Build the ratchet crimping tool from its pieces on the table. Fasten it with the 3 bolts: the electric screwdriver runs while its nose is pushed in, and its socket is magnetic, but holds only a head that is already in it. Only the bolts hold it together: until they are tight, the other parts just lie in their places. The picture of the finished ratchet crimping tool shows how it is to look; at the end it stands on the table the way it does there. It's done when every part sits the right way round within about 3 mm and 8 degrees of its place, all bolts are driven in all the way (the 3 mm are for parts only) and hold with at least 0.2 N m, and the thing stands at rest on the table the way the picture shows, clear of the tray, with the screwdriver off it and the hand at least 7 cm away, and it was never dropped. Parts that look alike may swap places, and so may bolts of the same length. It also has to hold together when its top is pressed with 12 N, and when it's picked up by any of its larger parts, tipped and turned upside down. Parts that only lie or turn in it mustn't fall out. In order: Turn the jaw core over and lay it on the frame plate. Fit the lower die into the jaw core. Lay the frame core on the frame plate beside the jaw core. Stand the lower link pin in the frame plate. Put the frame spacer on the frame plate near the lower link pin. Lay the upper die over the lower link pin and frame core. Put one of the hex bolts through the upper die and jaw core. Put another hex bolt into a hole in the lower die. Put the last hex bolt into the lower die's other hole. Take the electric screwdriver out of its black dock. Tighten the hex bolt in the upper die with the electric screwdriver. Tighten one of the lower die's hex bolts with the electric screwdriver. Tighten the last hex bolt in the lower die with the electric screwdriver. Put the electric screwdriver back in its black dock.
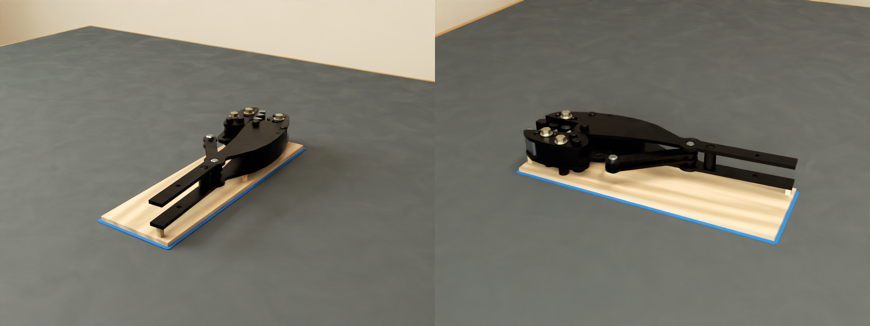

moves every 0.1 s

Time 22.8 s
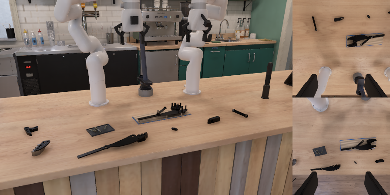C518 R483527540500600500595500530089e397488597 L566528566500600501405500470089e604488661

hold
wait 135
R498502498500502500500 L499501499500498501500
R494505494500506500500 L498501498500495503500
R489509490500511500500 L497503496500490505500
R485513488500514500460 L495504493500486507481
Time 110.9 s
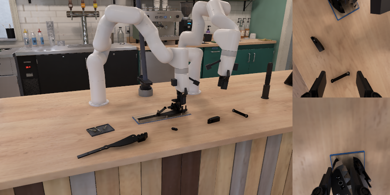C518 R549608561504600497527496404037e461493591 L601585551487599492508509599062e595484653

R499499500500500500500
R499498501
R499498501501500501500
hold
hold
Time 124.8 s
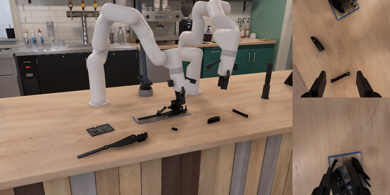C518 R548609562517598489526485405037e457490593 L601585551487599492508509599062e595484653

R499508500
R498510500
R499499500
hold
hold
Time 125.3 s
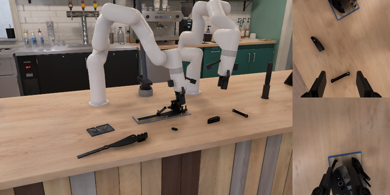C518 R548609562517598489526485405037e457490593 L601585551487599492508509599062e595484653

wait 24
R499497500500499502500
R500497500
hold
R500498500
R499501499
R499503499
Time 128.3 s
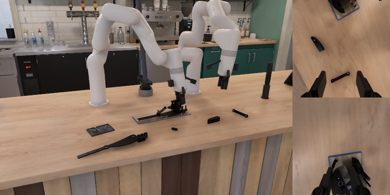C518 R548609562516598489527485405037e457491593 L601585551487599492508509599062e595484653

R499505500
R499507500
R499509500
R500499500
hold
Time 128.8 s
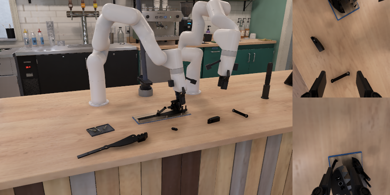C518 R548609562515598489527486405037e457491593 L601585551487599492508509599062e595484653

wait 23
R499499500
R499498500500500501500
R499497500500500502500
hold
R499497500500499501500
R499498500
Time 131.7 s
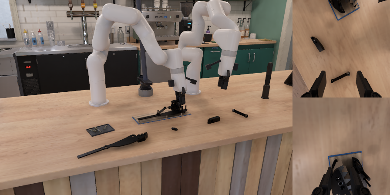C518 R548609562514598489527486405037e458491593 L601586551487599492508509599062e595484653

R499500500
R499502500
R499504500
R498506500
R498508500
R500499500
R499499500
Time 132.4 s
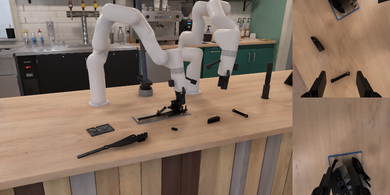C518 R548609562514598489527486405037e458491593 L601585551487599492508509599062e595484653

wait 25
R498499500500499501500
R498498500500499502500
hold
hold
R498499500
R499501500
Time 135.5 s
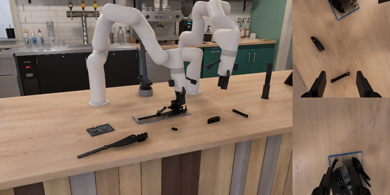C518 R548609562513599489527486405037e458491593 L601585551487599492508509599062e595484653

R499503500
R498505500
R498507500
R498509500
R500499500
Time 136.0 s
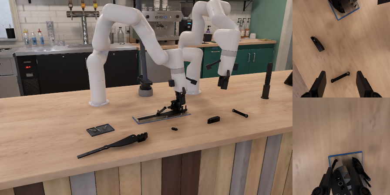C518 R548609562513599490527486405037e458491592 L601585551487599492508509599062e595484653

R499499500
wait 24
R498498500500500501500
R498497500
R498496500500499502500
hold
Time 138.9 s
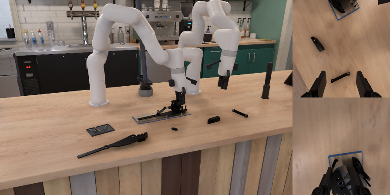C518 R548609562512599489528486405037e458491593 L601586551487599492508509599062e595484653

R499498500
R499500500
R498502500
R498504500
R498506500
R498508500
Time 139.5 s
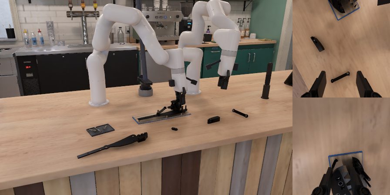C518 R548609562512599489528486405037e458491592 L601585551487599492508509599062e595484653

R498509500
R499499500
hold
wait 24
R498499500
R497497500500500501500
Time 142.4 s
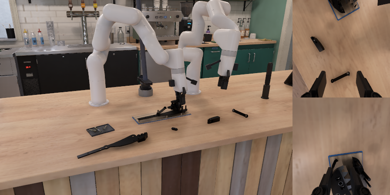C518 R548609562512599489528486405037e458491592 L601585551487599492508509599062e595484653

R497496500500500502500
hold
R498497500
R498499500
R498501501
R498503501
R498505501
R498507500
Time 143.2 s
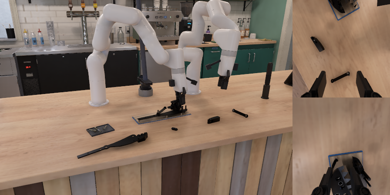C518 R548609562511599489528487405037e459491592 L601585551487599492508509599062e595484653

R498508500
R500499500
R499499500
hold
hold
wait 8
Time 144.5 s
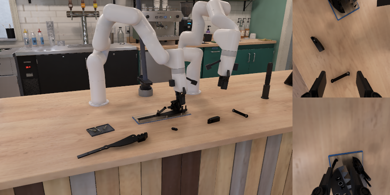C518 R548609562510599489528487405037e459491592 L601585551487599492508509599062e595484653

hold
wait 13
R498499500
R498499500499499502500
R499498500499499503500
R499498500500499503500
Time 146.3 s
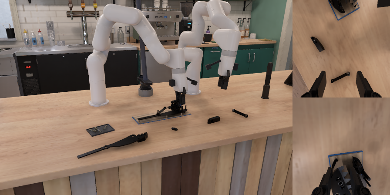C518 R548609562509599488528486405037e459492593 L601585551487599492508509599062e595484653

R499497500500500502500
R499497500500500502500
hold
R499499500
R499501500
R499504501
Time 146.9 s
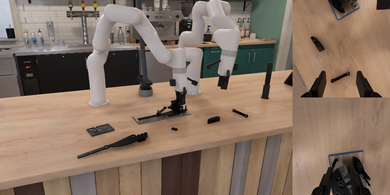C518 R548609562507599488529487405037e460492593 L601585551487599492508509599062e595484653

R498506501
R499507501
R499509501
R500499500
R499499500
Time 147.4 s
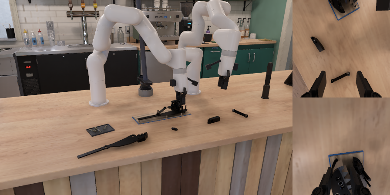C518 R548610562506599489529487405037e460492592 L601585551487599492508509599062e595484653

hold
hold
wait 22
R499500500500500500514
R499500500500500500509
hold
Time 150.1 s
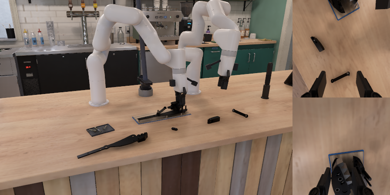C518 R548610562507599489528487405047e460492592 L601585551487599492508509599062e595484653

hold
hold
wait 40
R500500500500500500478
hold
hold
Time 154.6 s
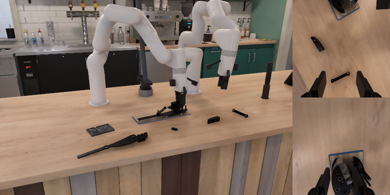C518 R548609562507599489529487405045e460492592 L601585551487599492508509599062e595484653

hold
R500500500
hold
hold
hold
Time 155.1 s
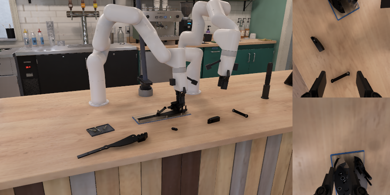C518 R548609563507599489529487405029e459492593 L601585551487599492508509599062e595484653

hold
hold
R500503495500500500495
hold
hold
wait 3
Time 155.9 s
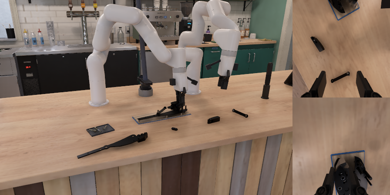C518 R548609563506599489529487405028e459492593 L601585551487599492508509599062e595484653

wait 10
R500503495500501499523
hold
hold
hold
hold
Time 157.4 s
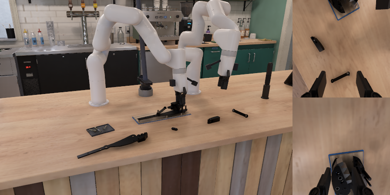C518 R548610562507599489528487405048e460492592 L601585551487599492508509599062e595484653

hold
hold
hold
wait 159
R500497500
R499493500
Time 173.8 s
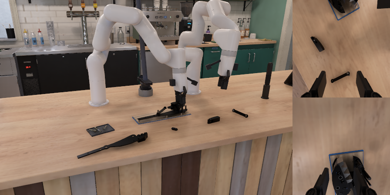C518 R548609562507599489528487405051e460492592 L601585551487599492508509599062e595484653

R499490499
R498490499500500501460
R497493499502500502460
R496496500503500502460
R495499500504500502500
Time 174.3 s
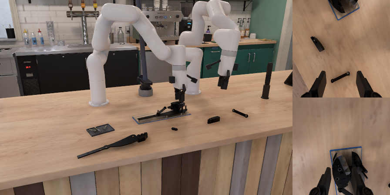C518 R546605562505600492529491405038e457490592 L601585551487599492508509599062e595484653

R496500500505500502463
R495501498505500502500
R495501499505500503500
R496502501504500502500
R498503499502500501500
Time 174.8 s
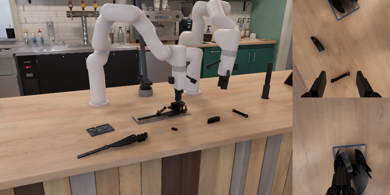C518 R544606561501600500529499404001e457491590 L601585551487599492508509599062e595484653

R498504500
R500503500
R500502500
hold
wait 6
R500502500
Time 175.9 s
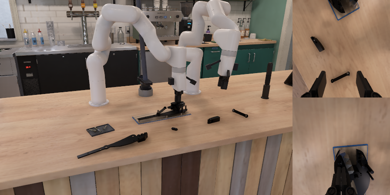C518 R544607561500600500529500404001e458491590 L601585551487599492508509599062e595484653

R501506500
R500508500
R500507501
R499506500
R498507500
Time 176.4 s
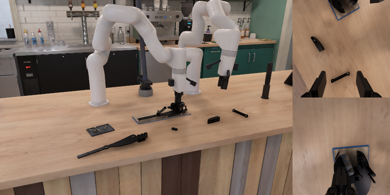C518 R544609562501600500529500404001e459492590 L601585551487599492508509599062e595484653

R498506499
R499507499
R500506499
hold
R500506500
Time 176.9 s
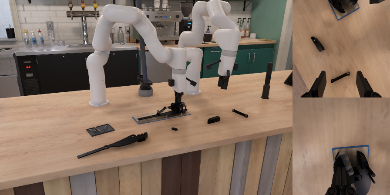C518 R544609561500600500529500404001e459492590 L601585551487599492508509599062e595484653

R499507501
R498506501
hold
R498506500
hold
hold
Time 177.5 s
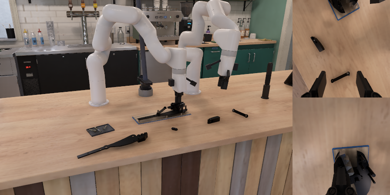C518 R544609562501600500529500404000e459492590 L601585551487599492508509599062e595484653

hold
hold
Re499501487
hold
hold
hold
